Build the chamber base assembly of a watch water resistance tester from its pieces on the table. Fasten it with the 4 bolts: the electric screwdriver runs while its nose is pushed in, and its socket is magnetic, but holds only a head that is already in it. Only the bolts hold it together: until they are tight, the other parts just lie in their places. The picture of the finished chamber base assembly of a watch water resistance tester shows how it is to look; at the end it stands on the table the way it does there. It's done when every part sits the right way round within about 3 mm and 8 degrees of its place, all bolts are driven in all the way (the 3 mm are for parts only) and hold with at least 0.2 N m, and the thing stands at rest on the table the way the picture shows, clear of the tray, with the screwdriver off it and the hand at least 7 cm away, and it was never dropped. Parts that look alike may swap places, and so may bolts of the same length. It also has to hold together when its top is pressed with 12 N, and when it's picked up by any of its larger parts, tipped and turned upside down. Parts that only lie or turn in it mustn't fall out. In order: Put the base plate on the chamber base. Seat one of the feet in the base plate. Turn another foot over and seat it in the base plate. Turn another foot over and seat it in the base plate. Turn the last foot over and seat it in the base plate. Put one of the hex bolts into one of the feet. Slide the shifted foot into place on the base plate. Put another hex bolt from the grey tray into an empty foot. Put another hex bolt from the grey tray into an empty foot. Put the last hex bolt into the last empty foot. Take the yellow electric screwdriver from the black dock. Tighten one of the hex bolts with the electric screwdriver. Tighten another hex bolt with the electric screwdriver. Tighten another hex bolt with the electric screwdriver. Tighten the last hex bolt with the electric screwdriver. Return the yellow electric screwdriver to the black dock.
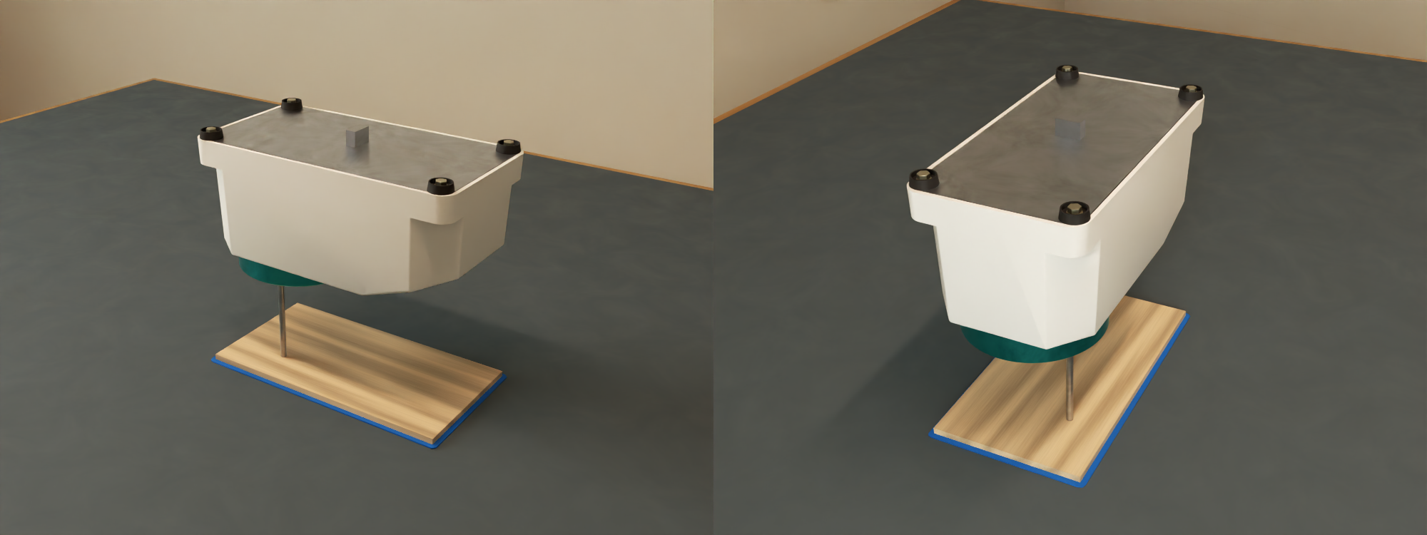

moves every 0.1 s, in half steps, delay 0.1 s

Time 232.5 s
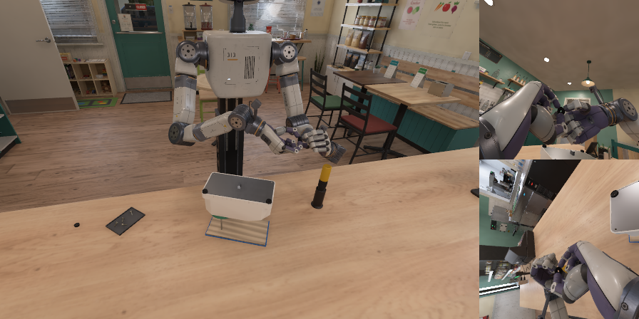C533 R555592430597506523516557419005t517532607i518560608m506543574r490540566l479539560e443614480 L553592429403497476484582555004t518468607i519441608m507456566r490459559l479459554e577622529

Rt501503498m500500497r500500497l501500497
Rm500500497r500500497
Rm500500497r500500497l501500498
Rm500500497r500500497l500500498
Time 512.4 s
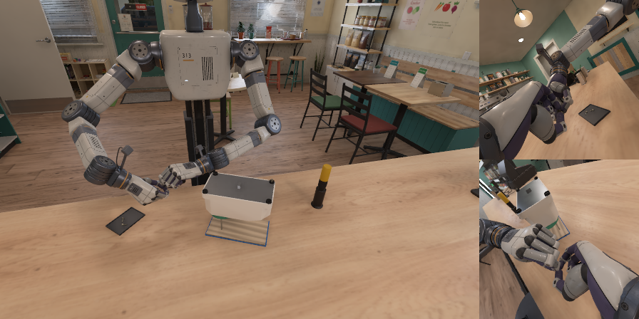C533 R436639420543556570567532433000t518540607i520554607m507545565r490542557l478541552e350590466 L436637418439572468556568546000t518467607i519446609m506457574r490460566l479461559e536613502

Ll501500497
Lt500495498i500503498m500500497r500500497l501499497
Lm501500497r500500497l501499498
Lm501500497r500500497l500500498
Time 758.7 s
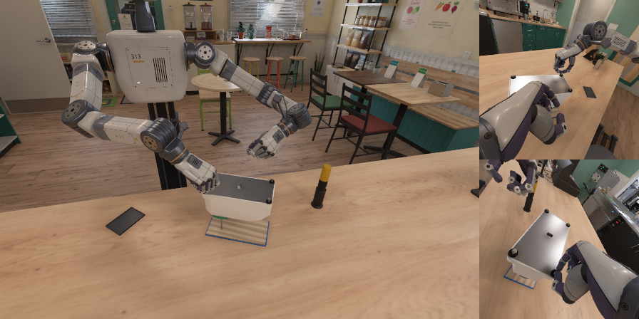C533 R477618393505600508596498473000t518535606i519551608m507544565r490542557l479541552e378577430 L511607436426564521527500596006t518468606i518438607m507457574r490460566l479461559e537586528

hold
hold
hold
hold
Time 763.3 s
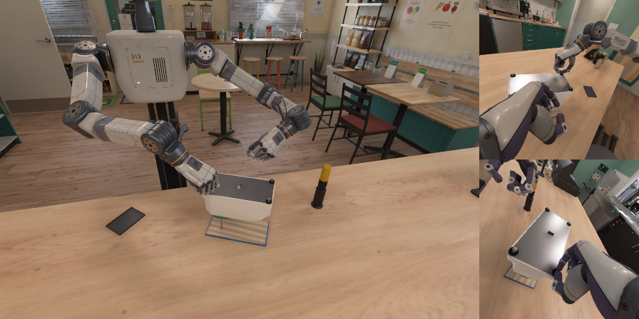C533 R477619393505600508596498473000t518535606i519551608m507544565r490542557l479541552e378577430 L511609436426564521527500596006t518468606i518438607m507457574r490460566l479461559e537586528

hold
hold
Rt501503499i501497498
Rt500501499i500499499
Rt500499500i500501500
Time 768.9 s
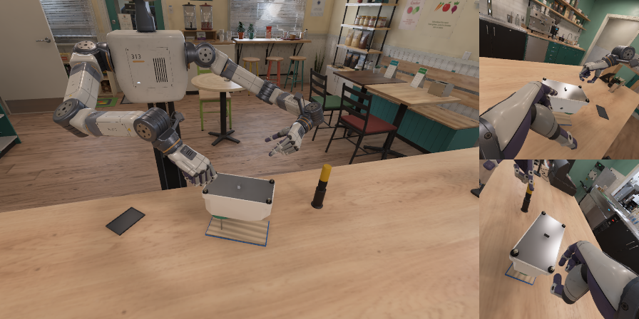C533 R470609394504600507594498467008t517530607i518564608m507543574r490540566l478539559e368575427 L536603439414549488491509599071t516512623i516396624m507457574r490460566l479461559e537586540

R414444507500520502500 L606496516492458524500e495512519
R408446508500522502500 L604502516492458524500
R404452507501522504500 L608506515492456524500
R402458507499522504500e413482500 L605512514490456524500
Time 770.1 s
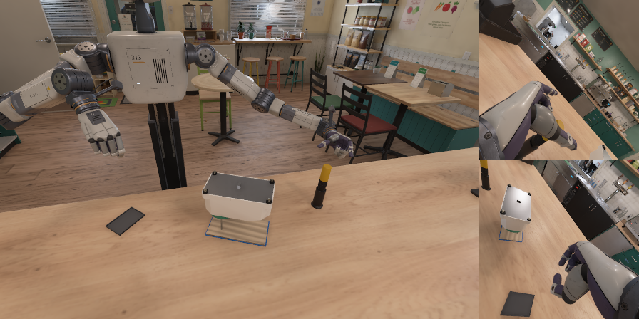C533 R408591399503600502569500427008t517530607i518564608m507543574r490540566l478539559e311572436 L596610443445503417417501555071t515512623i516396624m507457574r490460566l479461559e531595533

R394512511500522502500 L496504474499494504500
R396518510499522504500e413474564 L488504476
R396524510499520504500 L489500480500498500500
R398526510498520502500 L492500485
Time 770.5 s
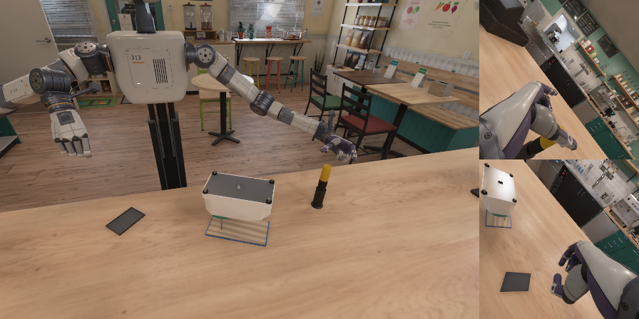C533 R385594401501600500556500417008t517530607i518564608m507543574r490540566l478539559e292567450 L595611438448500415415499552071t515512623i516396624m507457574r490460566l479461559e530597531

R404526507500520502500 L494502491
R418522507500518502500
R432518507500514502500 L497500496
R452514504500510502500 L500500498
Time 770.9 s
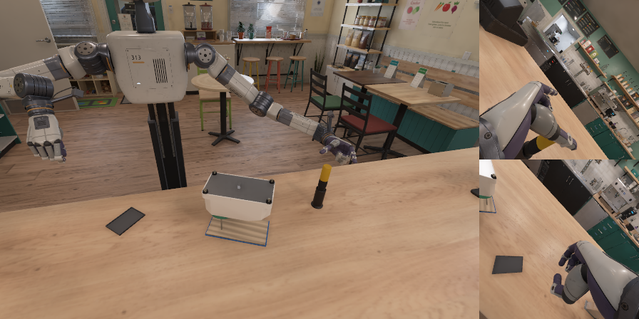C533 R368599403500600500546500411008t517530607i518564608m507543574r490540566l478539559e282561461 L594611436449500414414500551071t515512623i516396624m507457574r490460566l479461559e530598531

R468510503500506502500
R484504501
R496502501500502500500
hold
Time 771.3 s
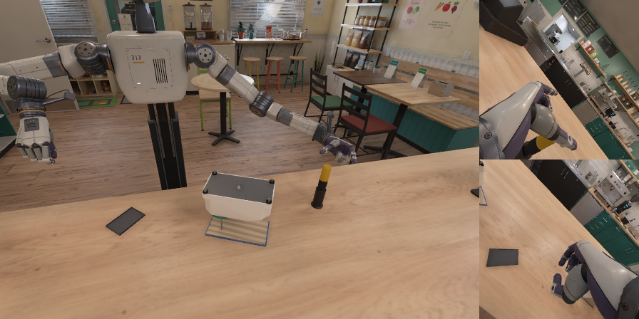C533 R360601403499600500541500409008t517530607i518564608m507543574r490540566l478539559e278557468 L594611436449500414414500551071t515512623i516396624m507457574r490460566l479461559e530598531

hold
hold
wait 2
Lt514492502i501503500m499499503r500500501
Lt543464499i504513498m499496512r499499506l500500503
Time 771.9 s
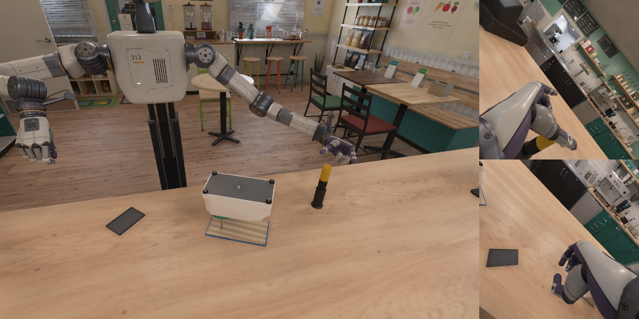C533 R361601403500600500541500409008t517530607i518564608m507543574r490540566l478539559e278557467 L594611436449500414414500551071t516512623i516396624m507457574r490460566l479461559e530598531

Lt557433482i506520489m498481524r498490523l497496512
Lt537413461i505520482m499470530r497474534l494487521
Lt506427459i503510484m499468523r498470529l492478525
Li502499493m500479511r499476515l491479517
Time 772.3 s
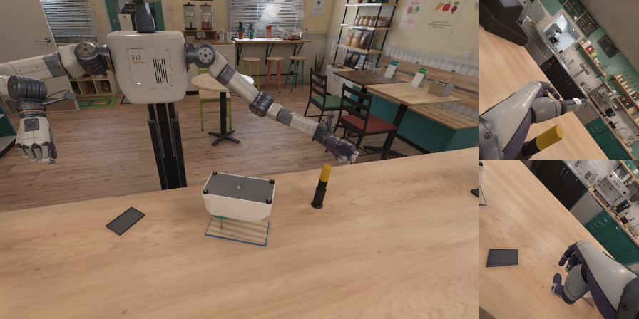C533 R361601403500600500541500409008t517530607i518564608m507543574r490540566l478539559e278557467 L594611436448500414414500552000t577433598i522421611m504434605r488443596l476453577e530598531

Lt491485490i501498496m500488503r499488505l494485507
Lt494495498r500492502l498492503
Lt497497499l499495502
hold
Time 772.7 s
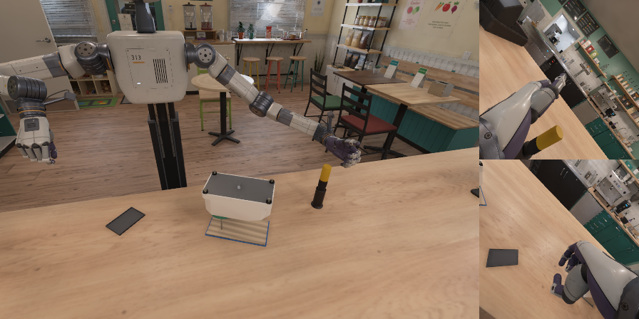C533 R361601403500600500541500409008t517530607i518564608m507543574r490540566l478539559e278557467 L594611436449500414414500551000t565406581i523420605m504417611r487424606l469434590e530598531

hold
hold
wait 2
L498506498
L493512493
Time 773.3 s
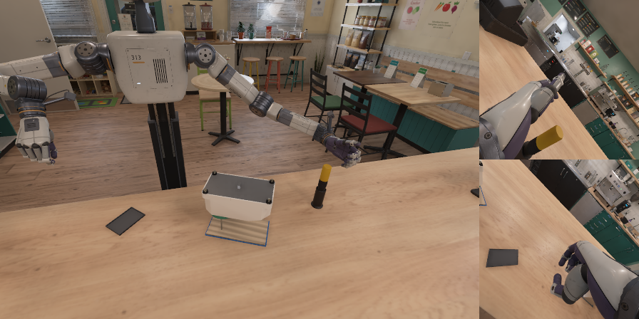C533 R361601403500600500541500409008t517530607i518564608m507543574r490540566l478539559e278557467 L594612436449500414414500551000t564404580i523420605m504416611r487422606l468432591e530598531

L488522486
L483530480
L478536477
L474538474
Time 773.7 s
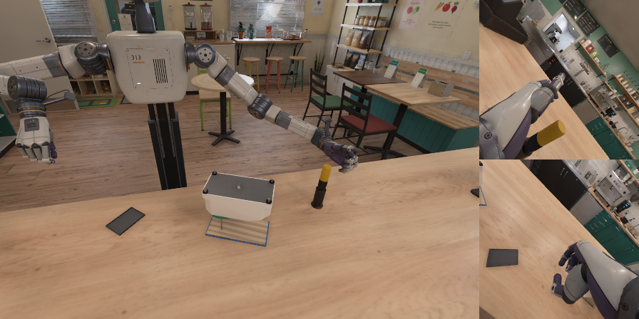C533 R361601403499600500541500409008t517530607i518564608m507543574r490540566l478539559e278557467 L591617433448500414414500552000t564404580i523420605m504416611r487422606l468432591e528600529

L471534470
L471524468
L473516470
L473510472
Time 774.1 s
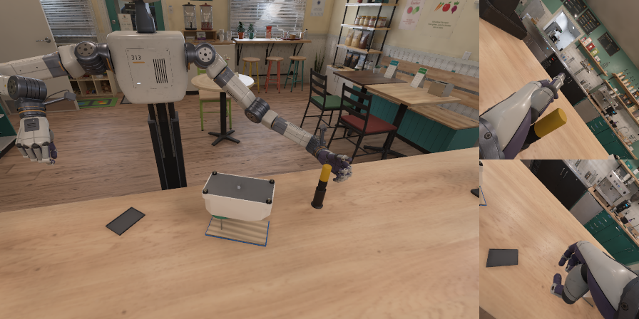C533 R361601403499600500541500409008t517530607i518564608m507543574r490540566l478539559e278557467 L585623426448500414414500552000t564404580i523420605m504416611r487422606l468432591e524604524

L474506478e492508503
L477502485
L481500493
L481500495
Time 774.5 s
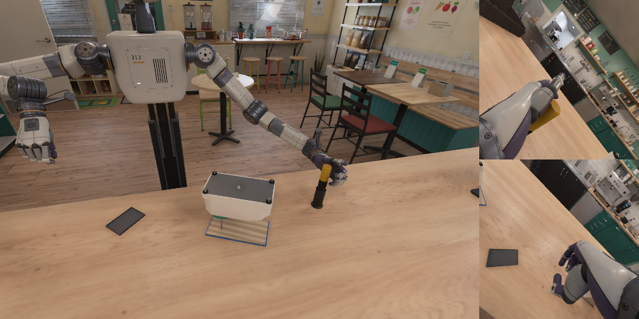C533 R361601403500600500541500409008t517530607i518564608m507543574r490540566l478539559e278557467 L580624422448500414414500552000t564404580i523420605m504416611r487422606l468432591e522606525

L483502497
L486500498
L490500500
L494502499
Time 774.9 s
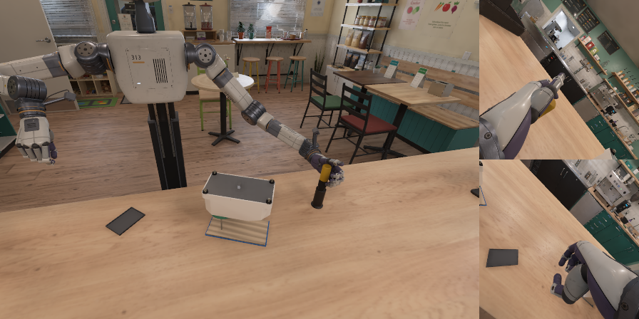C533 R361601403500600500541500409008t517530607i518564608m507543574r490540566l478539559e278557467 L577624422449500414414500551000t564404580i523420605m504416611r487422606l468432591e521607527

Lt501501500
hold
hold
Lt499500500
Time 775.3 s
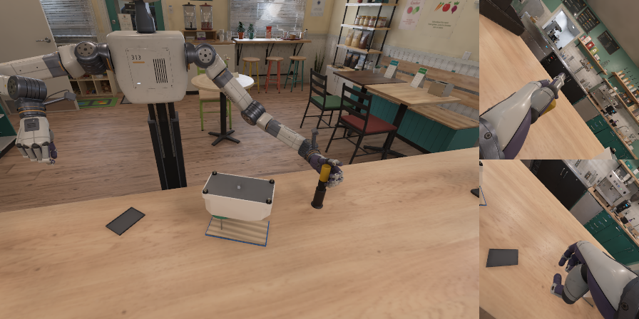C533 R361601403500600500541500409008t517530607i518564608m507543574r490540566l478539559e278557467 L577624422449500414414500551000t565405580i523420605m504416611r487422606l468432591e520608527

hold
hold
Li500513493m500514492r500513492l502511493
hold
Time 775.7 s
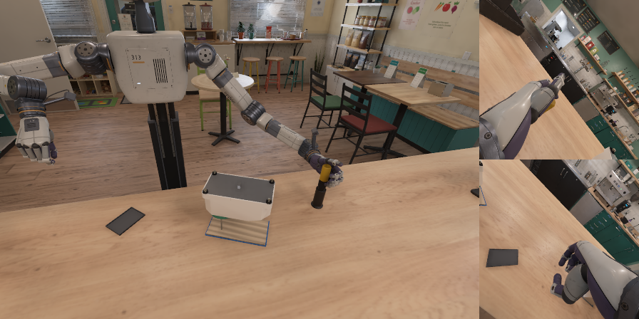C533 R361601403500600500541500409008t517530607i518564608m507543574r490540566l478539559e278557467 L576624422449500414414500551000t564405580i523424603m504420609r487426604l469435589e520608527

Li499512492m500514492r500512491l501510493
Li499510491m500512490r501510490l500504497
Li500509490m501510490r501510490l500499501
L500500502i500507490m501508489r500508489
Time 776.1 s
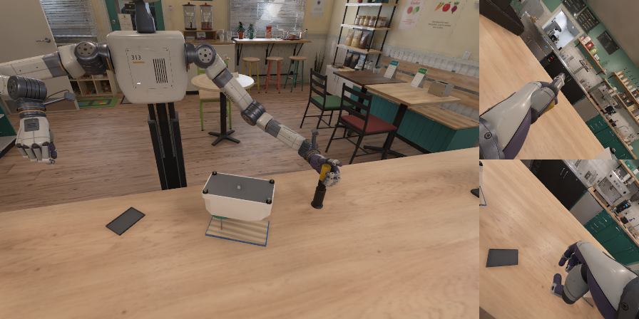C533 R361601403500600500541500409008t517530607i518564608m507543574r490540566l478539559e278557467 L576624421448500414414500552000t564405580i522438593m504437597r488441592l470443584e520608527

Li500506490m500506489r500506489
Li500506490m500507488r500506489
Li500506489m500507488r500499502
Li500499502m500507488r500498504
